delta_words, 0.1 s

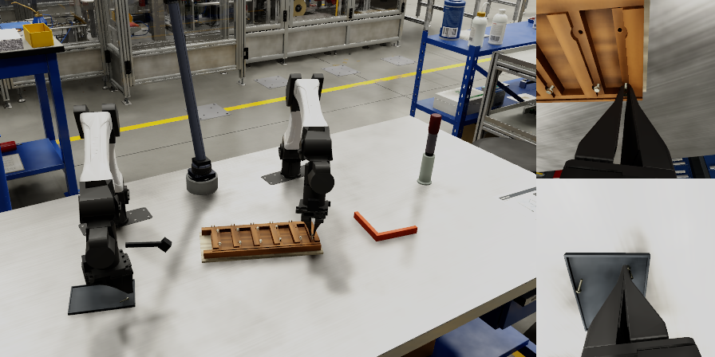R -299 841 1002, -1 100 0, 42 0 -91, 0. L 139 825 1233, -2 97 -24, 99 -1 -13, 6. Camera 873, 1 48 88, 100 -2 0

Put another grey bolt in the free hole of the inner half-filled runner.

L down 3 away 1 tipaway 0 close 3
